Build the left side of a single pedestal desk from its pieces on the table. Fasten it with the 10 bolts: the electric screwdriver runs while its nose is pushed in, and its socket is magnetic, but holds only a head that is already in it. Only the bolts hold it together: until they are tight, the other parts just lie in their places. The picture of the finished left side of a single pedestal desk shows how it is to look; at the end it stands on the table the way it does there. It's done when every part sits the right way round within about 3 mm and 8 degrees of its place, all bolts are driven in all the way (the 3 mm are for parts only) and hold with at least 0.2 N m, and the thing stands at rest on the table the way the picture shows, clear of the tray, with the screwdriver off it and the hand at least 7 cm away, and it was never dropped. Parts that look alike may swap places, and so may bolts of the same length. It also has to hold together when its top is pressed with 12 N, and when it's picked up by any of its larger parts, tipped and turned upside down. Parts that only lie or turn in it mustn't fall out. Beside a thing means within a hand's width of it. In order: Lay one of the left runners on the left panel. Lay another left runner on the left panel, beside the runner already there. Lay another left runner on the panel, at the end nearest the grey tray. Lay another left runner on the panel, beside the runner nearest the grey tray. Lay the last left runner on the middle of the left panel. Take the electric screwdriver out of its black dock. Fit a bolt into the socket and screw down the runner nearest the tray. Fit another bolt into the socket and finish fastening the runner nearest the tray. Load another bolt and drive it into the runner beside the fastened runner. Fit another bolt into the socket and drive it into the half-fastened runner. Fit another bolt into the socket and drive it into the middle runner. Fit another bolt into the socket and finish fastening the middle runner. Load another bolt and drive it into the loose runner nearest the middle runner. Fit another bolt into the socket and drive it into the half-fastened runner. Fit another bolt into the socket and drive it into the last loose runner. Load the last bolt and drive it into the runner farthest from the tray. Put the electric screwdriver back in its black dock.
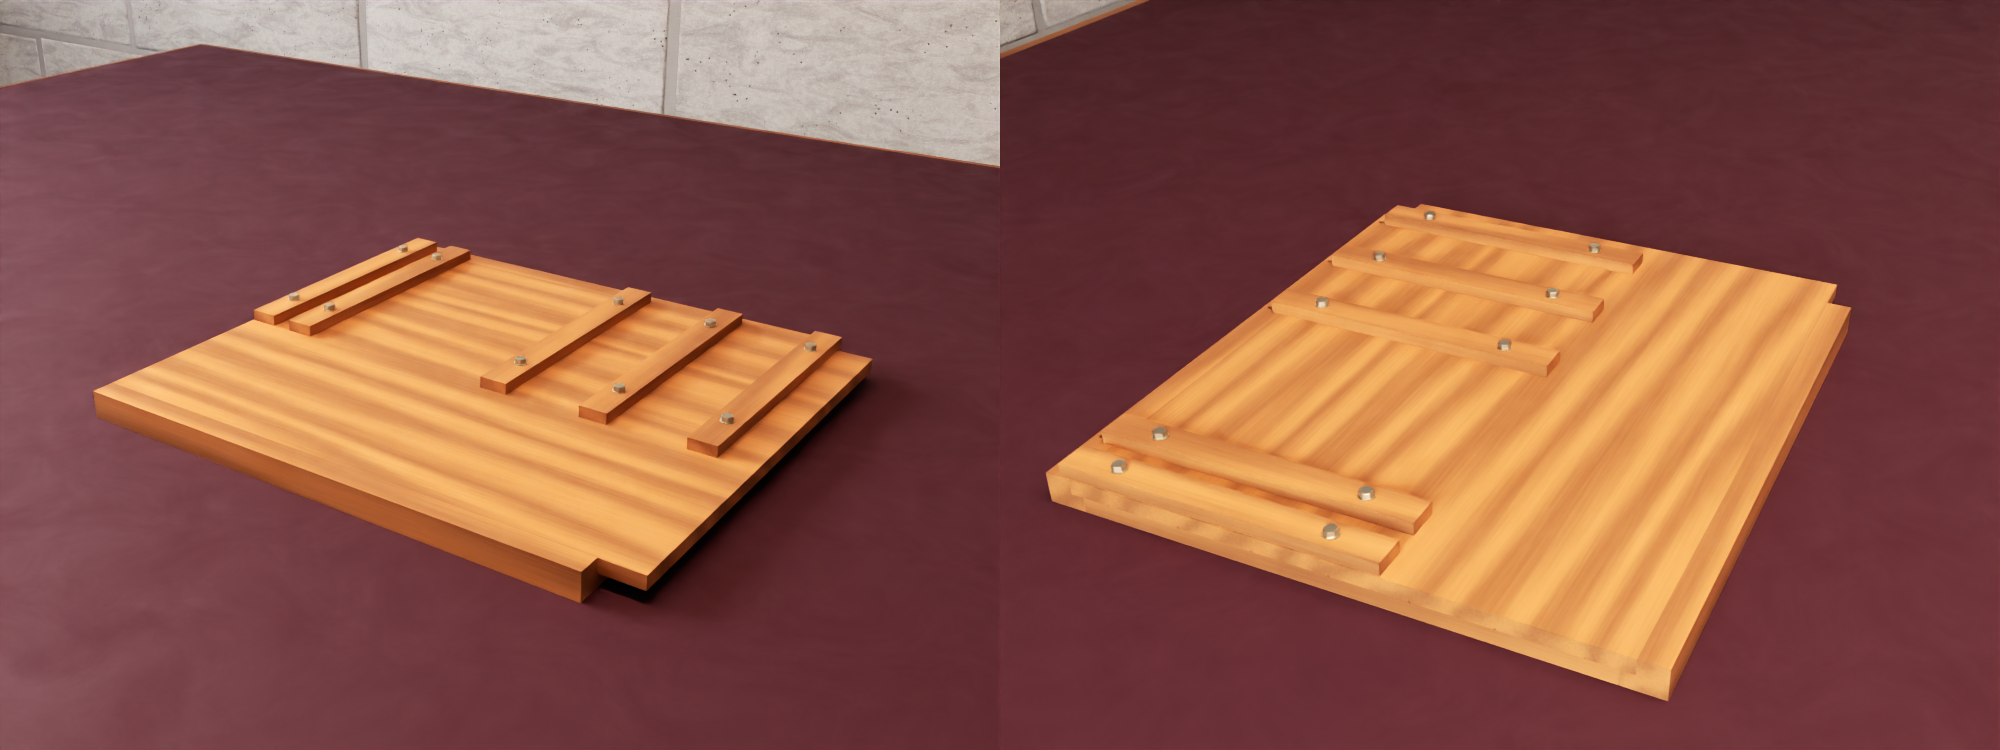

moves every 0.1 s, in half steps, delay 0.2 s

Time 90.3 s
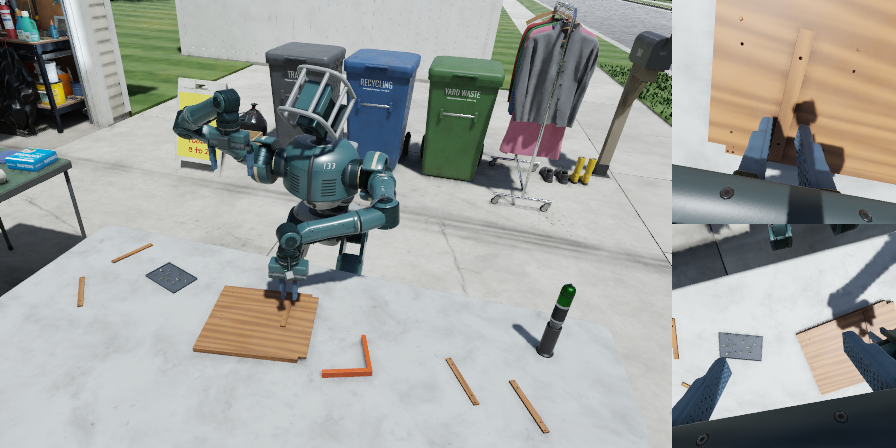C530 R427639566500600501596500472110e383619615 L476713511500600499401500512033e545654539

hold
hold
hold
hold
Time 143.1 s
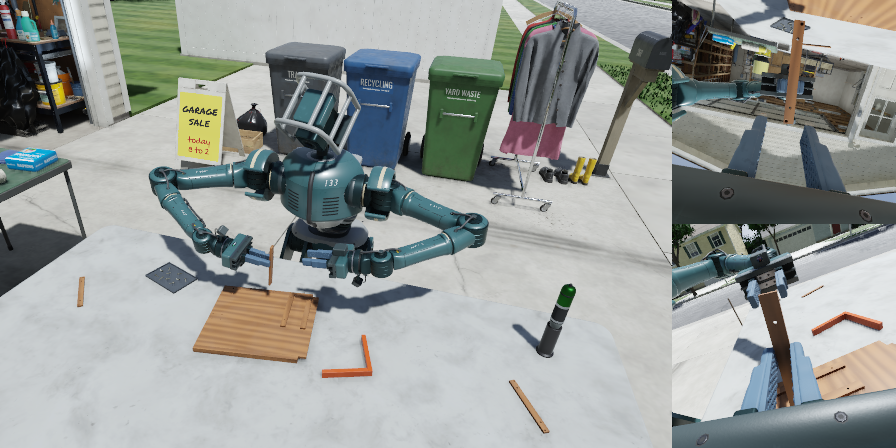C530 R459688515594518472468518407014e365654589 L492680510406522527471497404034e611656529

R442536497555520538500e514440503 L577532486474504434500e505460516
R440536496552524539500e515450499 L581530485474504434500
R436536495552528541500e517452489 L587528486475506432500
R434538494551532543500e518456483 L591528482476506428500
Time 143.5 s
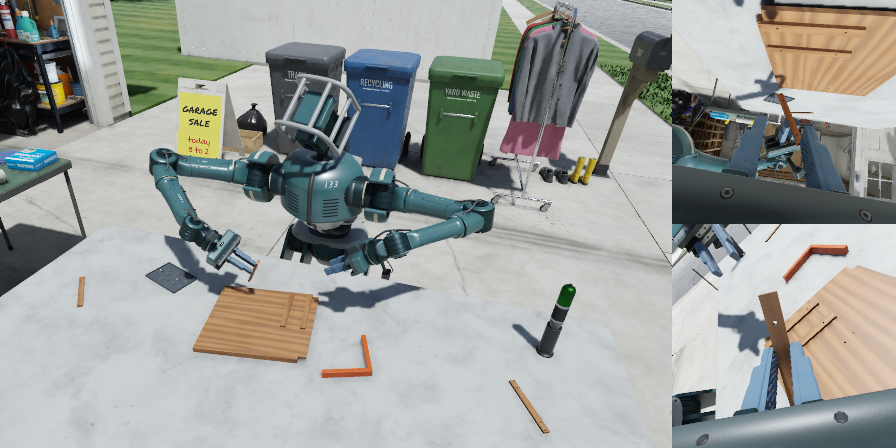C530 R447695515581552475450541423014e367641590 L509686507427565521467494406034e613649534

R434536494546536543500e520464479 L588524484475508430500
R436534497543538542500e519472475 L582520488478508435500
R436532497540540543500e519478470 L571516490481506443500
R433532498535542546500e518482466 L560512491485506452500
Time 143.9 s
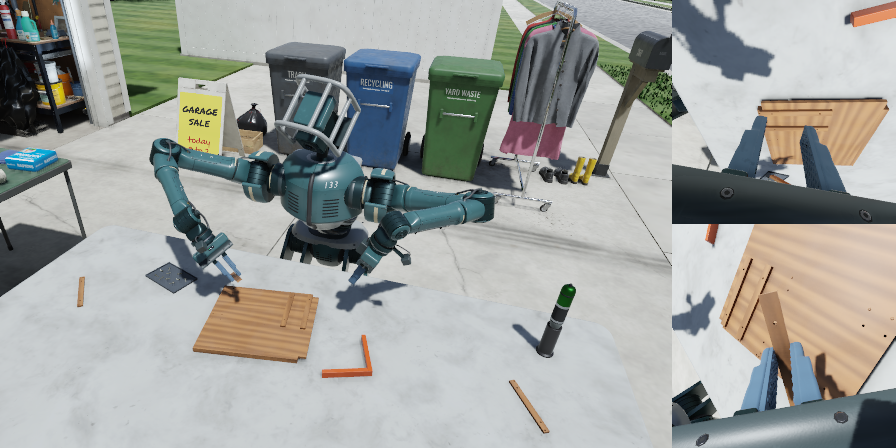C530 R433703514555582482422543454014e371633586 L528691504468594509460495408034e611642533

R435530499531544546500e516492465 L544508494490506467500
R443526500524542542500e514502467 L527504496494504479500
R449522500519536536500e510510470 L511502499498502489500
R458516500515528530500e507514475 L502500501
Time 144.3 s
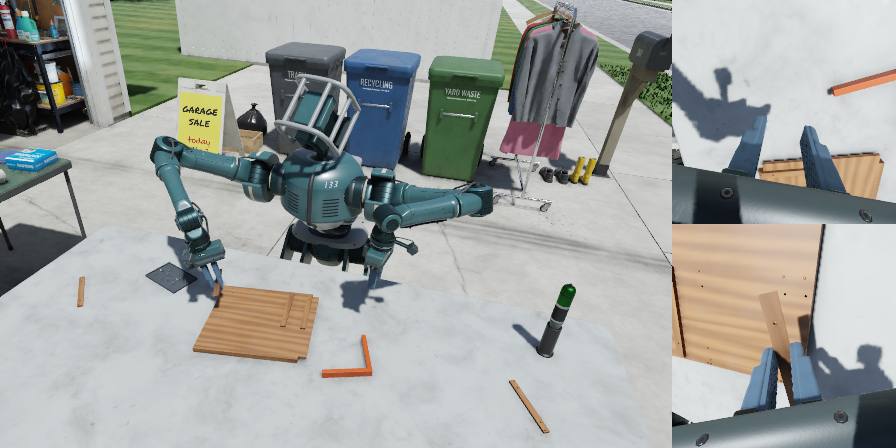C530 R419709513521597492403520490014e374631580 L539693502497600501456499410034e609638532

R470510500509520522500
R485508501504512512500e501508490
hold
R497502501
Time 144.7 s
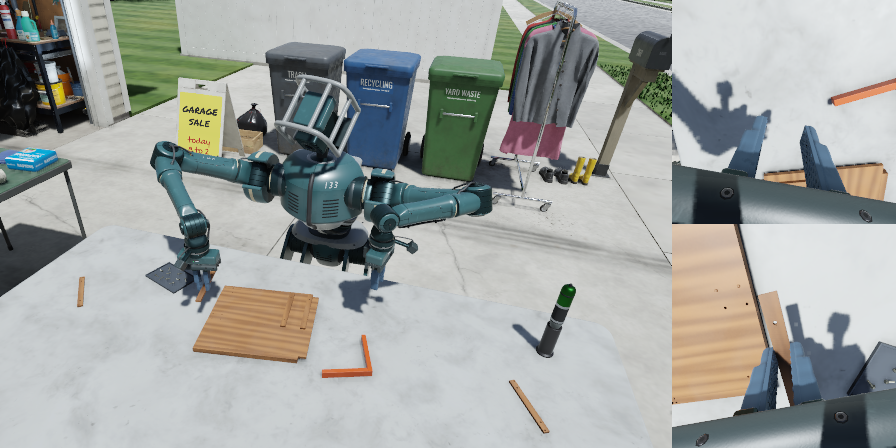C530 R411712513501600499401501510014e375633575 L540694502500600500455500410034e608638532

R500498500500500500500
hold
R500500500
hold
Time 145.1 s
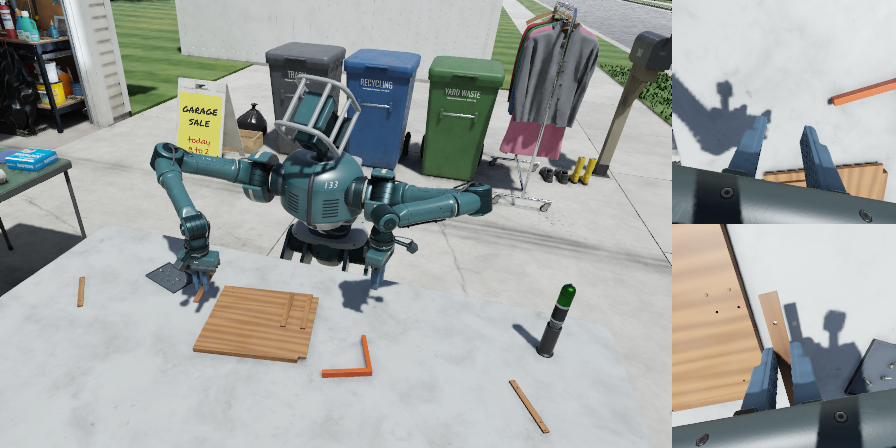C530 R410712513499600500401500511014e375634575 L540693502500600500455500410034e608638532

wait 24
R503502499
R510506497e501508492
R517510493e501516485
R525516489
R532522486
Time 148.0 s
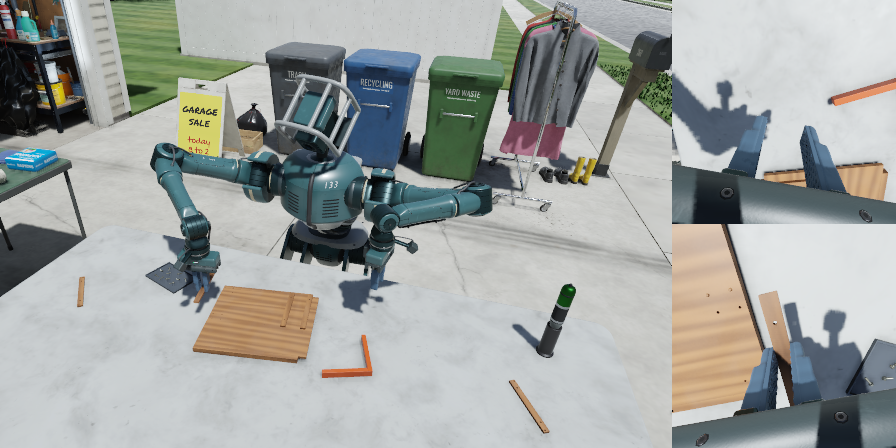C530 R412713513500600500401500511014e375636574 L540693502500600500455500410034e608638532

R535526484
R532526488
R522524493
R514520496
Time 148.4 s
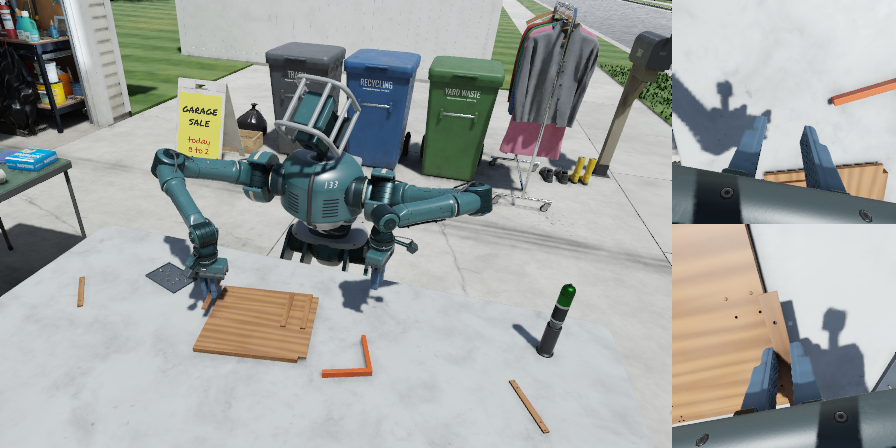C530 R418718510499600500401499511014e379637567 L540694502500600500455500410034e608638532

R504516499
hold
R500504500
hold
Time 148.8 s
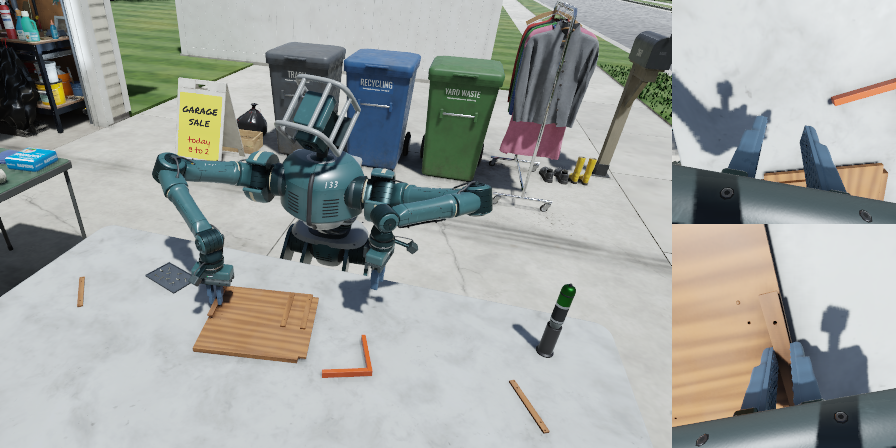C530 R421722509500600500401500511014e379639565 L540694502500600500455500410034e608638532

hold
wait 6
R500502500
R500506500
R501510498
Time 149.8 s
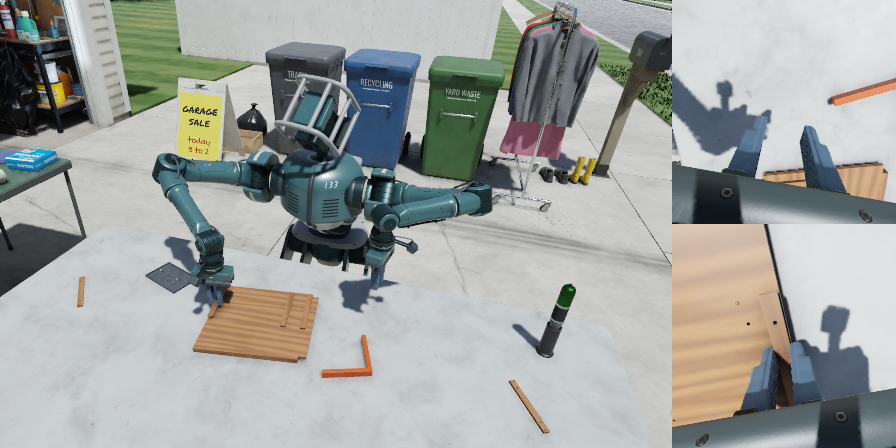C530 R421722509500600500401500511014e379639565 L540693502500600500455500410034e608638532

R503508499
R502506501
R499502504
R497502503
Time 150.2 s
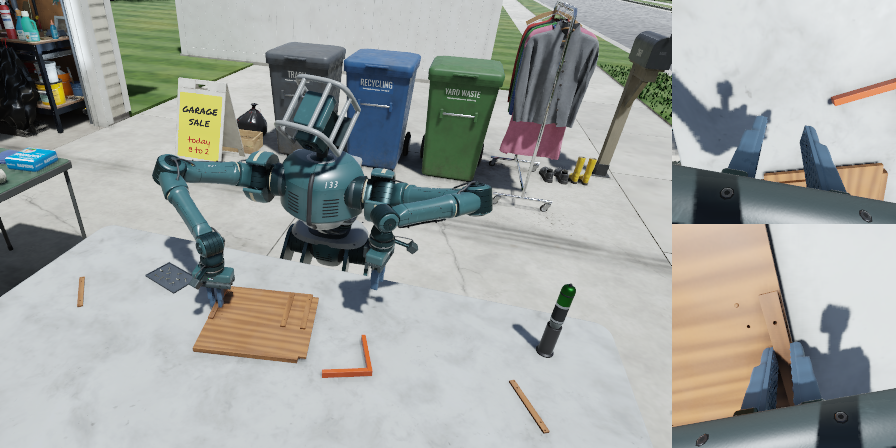C530 R421724509499600499401499512014e380639565 L540693502500600500455500410034e608638532

R496502499
R497504497
R501504496
hold
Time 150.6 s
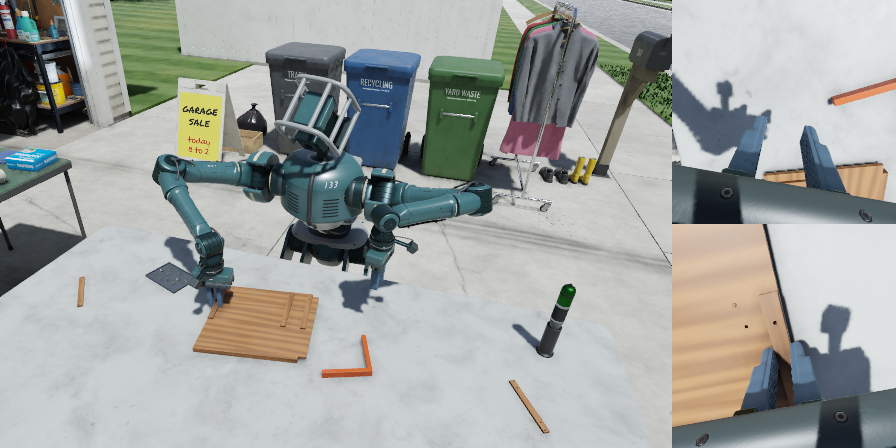C530 R421724509500600500401500511014e379640565 L540693502500600500455500410034e608638532

R503504499 L500502500
R502504501
R500504500
R500506500
